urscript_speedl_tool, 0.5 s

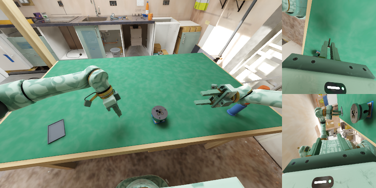R 264 323 265, -99 -1 -12, -1 100 -1, 52. L -115 426 255, 30 94 -19, -36 30 88, 11. Base. Camera 523, 0 74 67, 100 0 0

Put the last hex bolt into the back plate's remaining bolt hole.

speedl(in_tool([0.000, 0.000, 0.000, 0.00, 0.00, 0.00]), a=5) # right
rq_move(135) # right
speedl(in_tool([-0.227, -0.058, 0.032, -0.05, -0.43, 0.73]), a=5) # left
rq_move(255) # left
set_base([0.000, 0.000, 0.000])
